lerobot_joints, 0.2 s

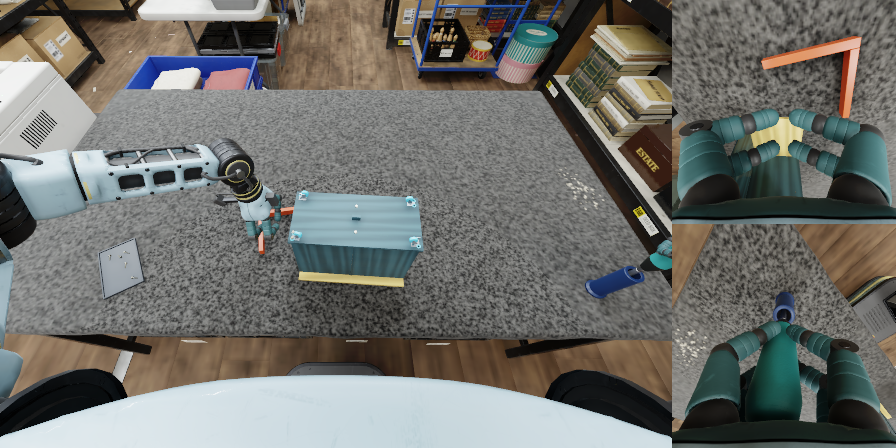R joints 79 95 -91 71 -84 77 20, 345 -660 955, 4 1 -100, -71 71 -2, 4, tips 22 -11 128, 19 10 128, -19 4 126, -19 -8 127. L joints 83 43 -109 94 -91 61 48, 472 159 859, -2 -14 -99, 100 -6 -1, 8, tips 19 12 110, 19 -12 109, -19 -12 109, -19 12 109. Torso joints 748. Base. Head 0 58. Camera 122 -3 1433, 53 0 -85, 0 -100 0
{"right_j1.pos": 78.7, "right_j2.pos": 95.1, "right_j3.pos": -91.0, "right_j4.pos": 71.4, "right_j5.pos": -83.7, "right_j6.pos": 76.6, "right_j7.pos": 20.4, "right_grip.pos": 4, "right_thumb_x.pos": 22.4, "right_thumb_y.pos": -10.7, "right_thumb_z.pos": 128.0, "right_index_x.pos": 18.6, "right_index_y.pos": 9.8, "right_index_z.pos": 128.1, "right_middle_x.pos": -18.6, "right_middle_y.pos": 3.8, "right_middle_z.pos": 125.8, "right_ring_x.pos": -18.6, "right_ring_y.pos": -8.1, "right_ring_z.pos": 127.1, "left_j1.pos": 82.9, "left_j2.pos": 42.7, "left_j3.pos": -108.6, "left_j4.pos": 94.5, "left_j5.pos": -91.3, "left_j6.pos": 60.9, "left_j7.pos": 47.7, "left_grip.pos": 7, "left_thumb_x.pos": 18.6, "left_thumb_y.pos": 12.0, "left_thumb_z.pos": 109.5, "left_index_x.pos": 18.6, "left_index_y.pos": -12.2, "left_index_z.pos": 109.0, "left_middle_x.pos": -18.6, "left_middle_y.pos": -11.8, "left_middle_z.pos": 109.1, "left_ring_x.pos": -18.6, "left_ring_y.pos": 12.1, "left_ring_z.pos": 109.3, "t1.pos": 747.8, "forward.pos": 0.0, "left.pos": 0.0, "turn_left.pos": 0.0, "pan.pos": 0.1, "tilt.pos": 58.1}

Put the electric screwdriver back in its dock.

{"right_j1.pos": 76.1, "right_j2.pos": 94.1, "right_j3.pos": -93.6, "right_j4.pos": 70.5, "right_j5.pos": -81.7, "right_j6.pos": 71.6, "right_j7.pos": 19.9, "right_grip.pos": 0, "right_thumb_x.pos": 18.4, "right_thumb_y.pos": 8.1, "right_thumb_z.pos": 117.8, "right_index_x.pos": 18.6, "right_index_y.pos": -20.3, "right_index_z.pos": 107.3, "right_middle_x.pos": -18.6, "right_middle_y.pos": -19.8, "right_middle_z.pos": 109.2, "right_ring_x.pos": -18.6, "right_ring_y.pos": 18.3, "right_ring_z.pos": 109.1, "left_j1.pos": 82.8, "left_j2.pos": 42.8, "left_j3.pos": -108.6, "left_j4.pos": 94.5, "left_j5.pos": -91.3, "left_j6.pos": 60.8, "left_j7.pos": 47.7, "left_grip.pos": 7, "left_thumb_x.pos": 18.6, "left_thumb_y.pos": 12.0, "left_thumb_z.pos": 109.5, "left_index_x.pos": 18.6, "left_index_y.pos": -11.6, "left_index_z.pos": 109.2, "left_middle_x.pos": -18.6, "left_middle_y.pos": -11.9, "left_middle_z.pos": 109.0, "left_ring_x.pos": -18.6, "left_ring_y.pos": 11.8, "left_ring_z.pos": 109.2, "t1.pos": 748.0, "forward.pos": 0.0, "left.pos": 0.0, "turn_left.pos": 0.0, "pan.pos": 0.0, "tilt.pos": 58.0}
